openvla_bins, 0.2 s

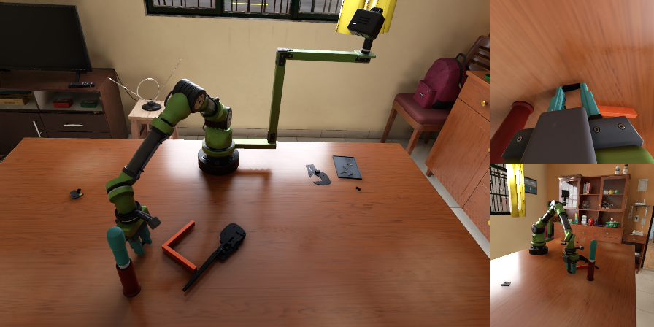R -305 245 934, 8 81 59, 27 -58 77, 31. Camera 797, 5 -79 -61

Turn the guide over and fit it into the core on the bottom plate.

126 127 128 117 152 96 0
